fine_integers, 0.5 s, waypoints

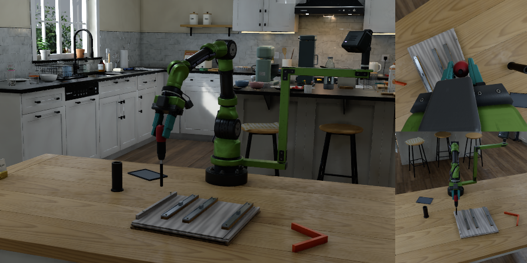R 427 -111 1020, 42 -11 -90, -26 -96 -1, 34. Camera 1947 514 1327, -93 -31 -18, -31 95 2
42717,-11066,102044,29871,-4041,6755,3405

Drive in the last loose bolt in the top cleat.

36056,-10554,101592,29792,-4317,6751,0
